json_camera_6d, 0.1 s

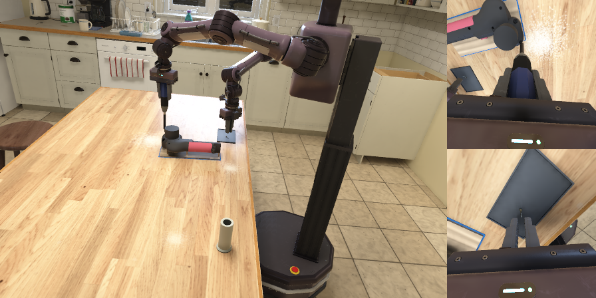R 27 -95 1576, -10 87 49, 77 -24 59, 10. L -259 -234 1371, -6 82 58, -95 -22 21, 32. Base. Camera 725, 9 -87 -48
{"right": {"position": [0.027, -0.095, 1.576], "rotation": [-0.626, -0.433, 0.648, 0.773, -0.240, 0.587], "gripper": 0.010}, "left": {"position": [-0.259, -0.234, 1.371], "rotation": [-0.300, 0.535, -0.790, -0.952, -0.221, 0.211], "gripper": 0.032}, "base": [0.000, 0.000, 0.000]}

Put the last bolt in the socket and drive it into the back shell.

{"right": {"position": [0.027, -0.087, 1.580], "rotation": [-0.625, -0.431, 0.651, 0.775, -0.243, 0.583], "gripper": 0.010}, "left": {"position": [-0.259, -0.235, 1.370], "rotation": [-0.298, 0.536, -0.790, -0.953, -0.219, 0.211], "gripper": 0.000}, "base": [0.000, 0.000, 0.000]}
